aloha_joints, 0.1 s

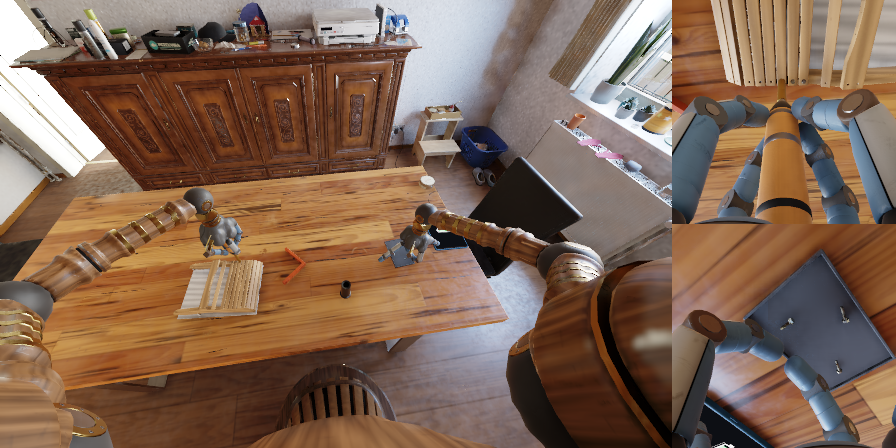R joints 64 62 -113 81 63 -66 20, 627 -432 34, 0 -1 -100, 99 16 0, 9, tips 0 -14 163, 146 0 158, 0 14 163, -145 0 159. L joints 58 67 -102 94 65 -79 -10, 675 336 178, 2 1 -100, -63 77 -1, 25, tips 0 24 179, 23 -9 178, -7 -21 179, -19 9 178. Torso joints 513. Base. Camera 112 -11 990, 61 -9 -79, -14 -99 0
[1.013, 1.175, -1.786, 1.636, 1.133, -1.381, -0.177, 0.13, 0.000, 0.024, 0.179, 0.023, -0.009, 0.178, -0.007, -0.021, 0.179, -0.019, 0.009, 0.178, 1.119, 1.084, -1.974, 1.416, 1.094, -1.148, 0.350, 0.05, 0.000, -0.014, 0.163, 0.146, 0.000, 0.158, 0.000, 0.014, 0.163, -0.145, 0.000, 0.159, 0.513, 0.000, 0.000, 0.000]

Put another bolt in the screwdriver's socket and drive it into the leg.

[1.013, 1.174, -1.786, 1.634, 1.133, -1.380, -0.179, 0.14, 0.000, 0.024, 0.179, 0.024, -0.009, 0.178, -0.007, -0.021, 0.178, -0.021, 0.009, 0.178, 1.119, 1.084, -1.974, 1.416, 1.094, -1.148, 0.350, 0.05, 0.000, -0.014, 0.163, 0.146, 0.000, 0.157, 0.000, 0.015, 0.163, -0.146, 0.000, 0.158, 0.513, 0.000, 0.000, 0.000]
